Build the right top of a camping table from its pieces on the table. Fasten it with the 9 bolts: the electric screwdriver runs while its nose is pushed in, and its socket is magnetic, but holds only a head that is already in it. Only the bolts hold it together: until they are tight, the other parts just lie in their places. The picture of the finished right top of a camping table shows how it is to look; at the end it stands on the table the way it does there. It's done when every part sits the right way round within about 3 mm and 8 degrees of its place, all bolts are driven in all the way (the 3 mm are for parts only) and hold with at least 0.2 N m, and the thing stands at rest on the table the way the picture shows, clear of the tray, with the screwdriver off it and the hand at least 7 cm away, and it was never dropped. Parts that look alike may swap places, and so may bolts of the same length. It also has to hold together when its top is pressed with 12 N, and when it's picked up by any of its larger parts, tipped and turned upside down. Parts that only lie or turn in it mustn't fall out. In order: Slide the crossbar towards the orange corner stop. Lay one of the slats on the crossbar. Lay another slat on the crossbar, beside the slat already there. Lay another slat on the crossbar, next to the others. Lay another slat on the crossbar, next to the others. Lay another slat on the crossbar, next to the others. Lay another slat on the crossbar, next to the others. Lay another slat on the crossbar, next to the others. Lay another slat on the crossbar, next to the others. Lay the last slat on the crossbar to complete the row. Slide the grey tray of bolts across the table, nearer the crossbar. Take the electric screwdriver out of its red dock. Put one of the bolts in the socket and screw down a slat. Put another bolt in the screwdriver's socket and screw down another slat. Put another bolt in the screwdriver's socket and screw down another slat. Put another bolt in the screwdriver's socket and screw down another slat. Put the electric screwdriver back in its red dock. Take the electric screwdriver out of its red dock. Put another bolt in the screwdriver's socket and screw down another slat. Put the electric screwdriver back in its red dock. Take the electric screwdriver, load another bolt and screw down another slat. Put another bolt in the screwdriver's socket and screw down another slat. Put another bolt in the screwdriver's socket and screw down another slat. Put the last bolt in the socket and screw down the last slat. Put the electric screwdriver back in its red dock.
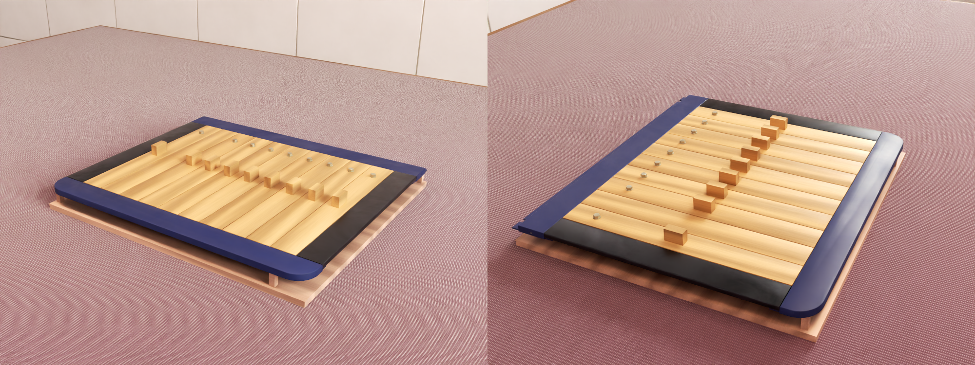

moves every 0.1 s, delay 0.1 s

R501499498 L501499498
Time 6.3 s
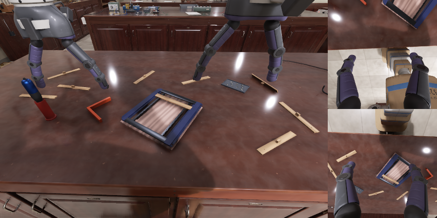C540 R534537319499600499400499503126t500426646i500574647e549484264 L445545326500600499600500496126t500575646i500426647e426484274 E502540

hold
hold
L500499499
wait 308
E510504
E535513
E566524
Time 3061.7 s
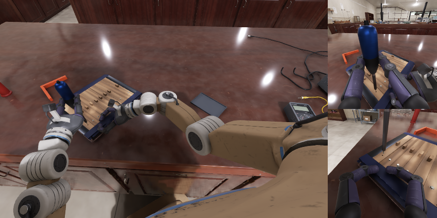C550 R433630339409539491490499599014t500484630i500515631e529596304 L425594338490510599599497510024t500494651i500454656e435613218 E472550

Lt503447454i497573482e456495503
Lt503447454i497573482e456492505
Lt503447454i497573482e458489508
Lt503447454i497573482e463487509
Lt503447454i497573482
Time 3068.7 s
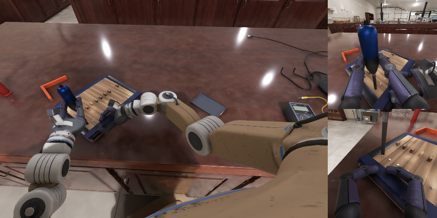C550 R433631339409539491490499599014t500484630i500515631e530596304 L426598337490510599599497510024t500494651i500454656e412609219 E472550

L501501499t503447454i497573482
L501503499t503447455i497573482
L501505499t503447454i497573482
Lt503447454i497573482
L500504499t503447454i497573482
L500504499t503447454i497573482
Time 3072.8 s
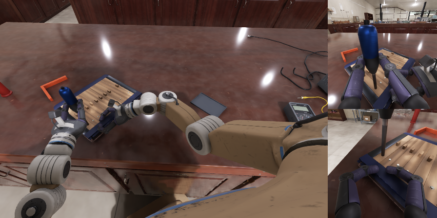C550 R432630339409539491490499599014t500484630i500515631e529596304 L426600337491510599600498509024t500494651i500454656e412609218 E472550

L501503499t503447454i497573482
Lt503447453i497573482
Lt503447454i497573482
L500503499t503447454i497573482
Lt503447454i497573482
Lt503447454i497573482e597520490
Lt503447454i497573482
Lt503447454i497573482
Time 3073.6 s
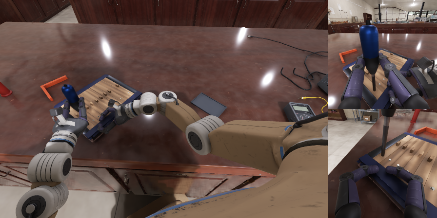C550 R433631339409540491490499599014t500484630i500515631e530596304 L427599338492510599600498508024t500494651i500454656e420611218 E472550

Lt503447455i497573482
Lt503447454i497573482
Lt503447455i497573482
Lt503447454i497573482
Lt503447455i497573482
Lt503447454i497573482
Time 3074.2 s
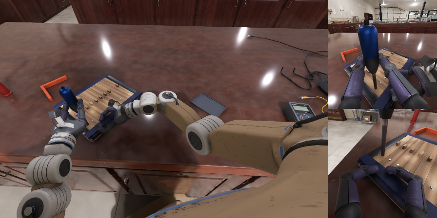C550 R432630339409539491490499599014t500484630i500515631e529596304 L426600337491510599600498509024t500494651i500454656e436614216 E472550

Lt503447455i497573482
Lt503447454i497573482
Lt503447455i497573482
Lt503447454i497573482
L500502499t503447455i497573482
L500500499t503447454i497573482
L501496499t503447455i497573482
L501493499t503447454i497573482
R501497499 L501492499500500499500t503447455i497573482
R501496498 L500489499t503447454i497573482
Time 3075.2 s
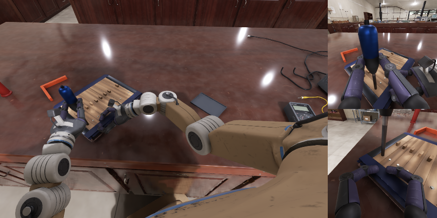C550 R433630339409539491490499599014t500484630i500515631e529596304 L426599337491511599600498509024t500494651i500454656e436614216 E472550

R501495498 L501488499t503447455i497573482
R501495498 L501493499t503447454i497573482
L500495499t503447455i497573482
L500497499t503447454i497573482
Lt503447455i497573482
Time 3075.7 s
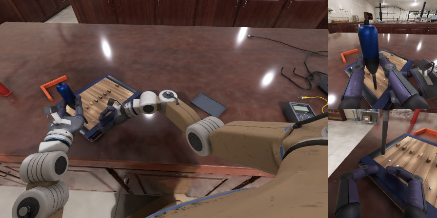C550 R433629339409539491490499599014t500484630i500515631e530596303 L426595337491511599600497509024t500494651i500454656e436613217 E472550

Lt503447454i497573482
Lt503447455i497573482
Lt503447454i497573482
Lt503447455i497573482
Lt503447454i497573482
Lt503447455i497573482
Lt503447454i497573482
Lt503447455i497573482
Lt503447454i497573482
Lt503447455i497573482
Lt503447454i497573482
Lt503447455i497573482
Lt503447454i497573482
Lt503447455i497573482
Lt503447454i497573482
Lt503447455i497573482
Lt503447454i497573482
Lt503447455i497573482
Lt503447454i497573482
Lt503447455i497573482
Lt503447454i497573482
Lt503447455i497573482
Lt503447454i497573482
Lt503447455i497573482
Lt503447454i497573482
Lt503447455i497573482
Lt503447454i497573482
Lt503447455i497573482
Lt503447454i497573482
Lt503447455i497573482
Lt503447454i497573482
Lt503447455i497573482
Lt503447454i497573482
Lt503447455i497573482
Lt503447454i497573482
Lt503447455i497573482
Lt503447454i497573482
Lt503447455i497573482
Lt503447454i497573482
Lt503447455i497573482
Lt503447454i497573482
Lt503447455i497573482
Lt503447454i497573482
Lt503447455i497573482
Lt503447454i497573482
Lt503447455i497573482
Lt503447454i497573482
Lt503447455i497573482
Lt503447455i497573482
Lt503447455i497573482
Lt503447455i497573482
Lt503447455i497573482
Lt503447455i497573482
Lt503447455i497573482
Lt503447455i497573482
Lt503447455i497573482
Lt503447455i497573482
Lt503447455i497573482
Lt503447455i497573482
Lt503447455i497573482
Lt503447455i497573482
Lt503447455i497573482
Lt503447455i497573482
Lt503447455i497573482
Lt503447455i497573482
Lt503447455i497573482
Lt503447455i497573482
Lt503447456i497573482
Lt503447455i497573482
Lt503447455i497573482
Lt503447455i497573482
Lt503447455i497573482
Lt503447454i497573482
Lt503447455i497573482
Lt503447454i497573482
Lt503447455i497573482
Lt503447454i497573482
Lt503447455i497573482
Lt503447454i497573482
Lt503447455i497573482
Lt503447454i497573482
Lt503447455i497573482
Lt503447454i497573482
Lt503447455i497573482
Lt503447454i497573482
Lt503447455i497573482
Lt503447454i497573482
Lt503447455i497573482
Lt503447454i497573482
Lt503447455i497573482
Lt503447454i497573482
Lt503447455i497573482
Lt503447454i497573482
Lt503447455i497573482
Lt503447454i497573482
Lt503447455i497573482
Lt503447454i497573482
Lt503447455i497573482
Lt503447454i497573482
Lt503447455i497573482
Lt503447454i497573482
Lt503447455i497573482
Lt503447454i497573482
Lt503447455i497573482
Lt503447454i497573482
Lt503447455i497573482
Lt503447454i497573482
Lt503447455i497573482
Lt503447454i497573482
Lt503447454i497573482
Lt503447454i497573482
Lt503447454i497573482
Lt503447454i497573482
Lt503447454i497573482
Lt503447454i497573482
Lt503447454i497573482
Lt503447454i497573482
Lt503447454i497573482
Lt503447454i497573482
Lt503447454i497573482
Lt503447454i497573482
L500497499t503447454i497573482
R501496499 L501495499t503447454i497573482
R502492499 L500492499t503447454i497573482
R506487500 L500488499t503447454i497573482
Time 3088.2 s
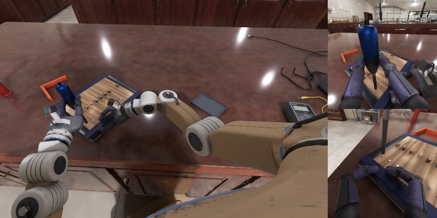C550 R433628339409540491490499599014t500484630i500515631e530596303 L426595337491510599600497509024t500494651i500454656e436613217 E472550

R510482500 L498484499t503447454i497573482
R516477501 L493481499500499501500t503447454i497573482
R520473501 L486482499499497502500t503447454i497573482
R526469502e512500509 L479485498498496502500t503447454i497573482
R530466503e521498517 L474487498498495502500t503447454i497573482
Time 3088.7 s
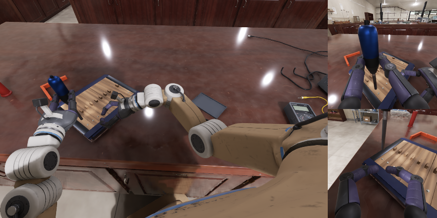C550 R439620340409540492491499600014t500484630i500515631e532598302 L423588337490511599599498511024t500494651i500454656e435613220 E472550

R531464504e527495523 L468490497498494503500t503447453i497573482
R531463504e530491526 L462491497498493503500t503447454i497573482
R529465503e529489525 L460492496498492503500t503447454i497573482
R528467502e528487524 L459492495498492503500t503447454i497573482
R524472501e525487521 L460492494498492503500t503447454i497573482
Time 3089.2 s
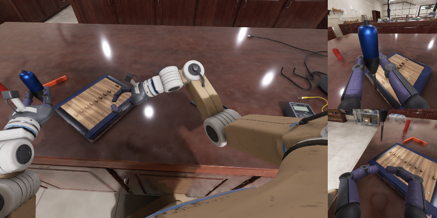C550 R454602342409540492491499600014t500484630i500515631e546596311 L405584336478514597598502522023t500494651i500454656e428611224 E472550

R521476502e522487518 L460492493498492502500t503447454i497573482
R515483501 L461492491498492502500t503447454i497573482
R510488499e511492509 L461493490498492502500t503447455i497573482
L462493489499493502500t503447454i497573482
R501497499500499500500 L462493488499493502500t503447455i497573482
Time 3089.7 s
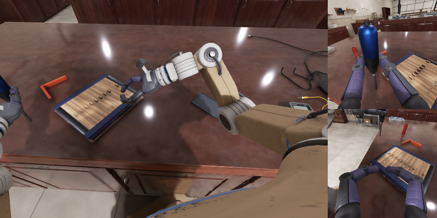C550 R464592343409540492491499600014t500484630i500515631e557592319 L382580332463516592593507536023t500494651i500454656e418609226 E472550

L463493488499492502500t503447454i497573482e483494501
L464493489499492502500t503447455i497573482
L465493488499493502500t503447454i497573482
L464493487499492502500t503447455i497573482
L464493485499492501500t503447454i497573482
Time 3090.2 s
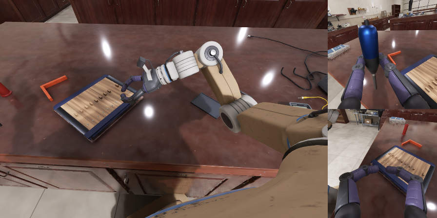C550 R464592343409540491490499599014t500484630i500515631e557591319 L364578327453517586588510546023t500494651i500454656e412607225 E472550

L464493484500492501500t503447455i497573482
L464492483500492501500t503447454i497573482
L464492483500492502500t503447455i497573482e484493498
L465493481500492501500t503447454i497573482
L466493480500492501500t503447455i497573482
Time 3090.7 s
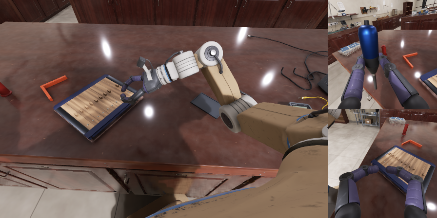C550 R464592343409540491490499599014t500484630i500515631e557591319 L343575319439516578580513559023t500494651i500454656e404604224 E472550

L465493479500492501500t503447454i497573482
L466493479500492501500t503447455i497573482
L468493478501492501500t503447454i497573482
L470493477501492500500t503447455i497573482
L470493477501492500500t503447454i497573482e488494496
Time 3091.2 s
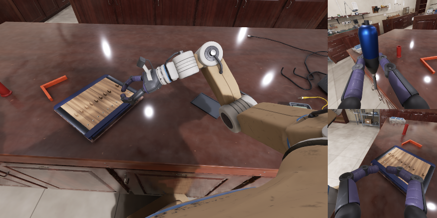C550 R464592343409540491490499599014t500484630i500515631e557591319 L327573309430515570571513569023t500494651i500454656e400602223 E472550

L469492475501491500500t503447455i497573482
L469492474502491501500t503447454i497573482
L470492473502492501500t503447455i497573482
L472492472502492500500t503447454i497573482
L472491470502491500500t503447455i497573482
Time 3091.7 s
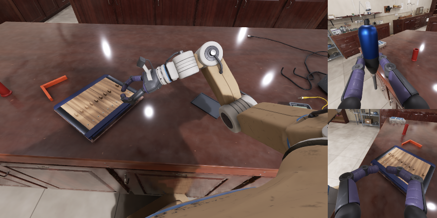C550 R464592343409540491490499599014t500484630i500515631e557591319 L310570297421513559561511579023t500494651i500454656e395599221 E472550

L474492471502492500500t503447454i497573482e489493494
L474492470502492500500t503447455i497573482
L475492467502492499500t503447454i497573482
R502499499 L476492467503491499500t503447455i497573482
L478492467503492500500t503447454i497573482
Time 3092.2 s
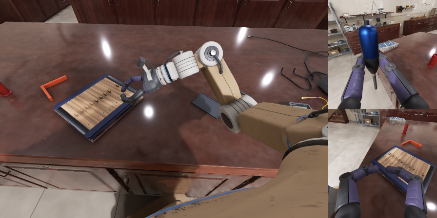C550 R464592343409540491490499599014t500484630i500515631e557591319 L295568281413512548549507587023t500494651i500454656e390596218 E472550

L480492468503492500500t503447455i497573482
L481491468503492499500t503447454i497573482e491494494
L482491469503492499500t503447455i497573482
L485493472503493500500t503447454i497573482
L488494477503495500500t503447455i497573482
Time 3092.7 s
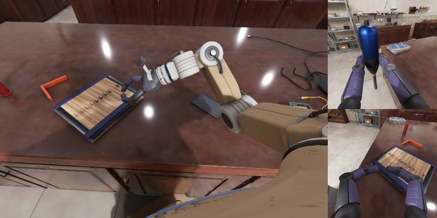C550 R464592343409540491490499599014t500484630i500515631e557591319 L283564263407511534534500594023t500494651i500454656e386593215 E472550

L493495484502497500500t503447454i497573482
L496495490501497500500t503447455i497573482
Lt503447454i497573482
L501497499t503447455i497573482
Lt503447454i497573482
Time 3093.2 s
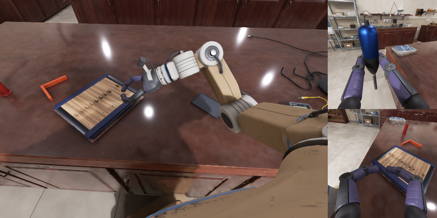C550 R464592343409540491490499599014t500484630i500515631e557591319 L279563257405510530530497595023t500494651i500454656e385593214 E472550

Lt503447455i497573482
Lt503447454i497573482
Lt503447455i497573482
Lt503447454i497573482
Lt503447455i497573482
Lt503447455i497573482
Lt503447455i497573482 B500501499
Lt503447455i497573482 B502505491
Lt503447455i497573482 B505512475
Lt503447455i497573482 B508519458
Lt503447455i497573482 B510525445
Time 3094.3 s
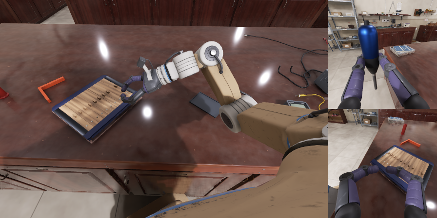C550 R464592343409540491490499599014t500484630i500515631e556591319 L279563257405510530530497595023t500494651i500454656e384593214 E472550

L501498499t503447455i497573482 B512530436
Lt503447455i497573482 B513532431
Lt503447455i497573482 B513530435
Lt503447455i497573482 B511527443
L503496500499501500500t503447455i497573482 B509521455
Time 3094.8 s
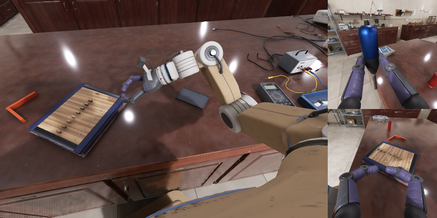C550 R464592343409540491490499599014t500484630i500515631e557591319 L279564258405511530530497595023t500494651i500454656e386593214 E472550

Lt503447455i497573482 B505513472
L503495498500500500500t503447455i497573482 B502507486
Lt503447455i497573482 B500508485
L502497499t503447455i497573482 B500514471
L500500500t503447455i497573482 B501523454
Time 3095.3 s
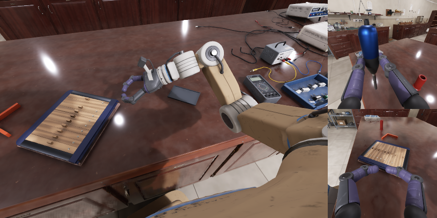C550 R464592343409540491490499599014t500484630i500515631e557591319 L279563257405511530530497595023t500494651i500454656e385593214 E472550

Lt503447455i497573482 B501529442
Lt503447455i497573482 B502533434
Lt503447455i497573482 B502534433
Lt503447455i497573482 B502532436
Lt503447455i497573482 B501526447
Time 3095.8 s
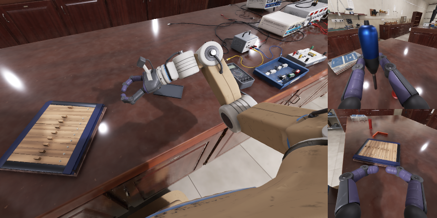C550 R464592343409540491490499599014t500484630i500515631e558591317 L279564258405511530530497595023t500494651i500454656e384593216 E472550

Lt503447455i497573482 B500520459
Lt503447455i497573482 B500511478
Lt503447455i497573482
Lt503447455i497573482
Lt503447455i497573482
